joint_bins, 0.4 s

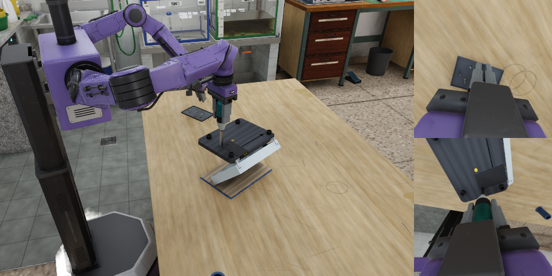R joints 154 68 30 109 -38 -104 52, 451 -370 293, -1 1 -100, 18 -98 -1, 36. L joints 115 -4 12 78 -48 -34 96, 631 185 76, 35 21 -91, 52 -86 0, 9. Torso joints 764. Base. Camera 7 -1210 827, 35 76 -55, 90 -43 -1

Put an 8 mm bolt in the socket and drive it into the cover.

130 129 127 130 128 127 130 70 128 128 128 128 128 128 128 25 128 128 128 128
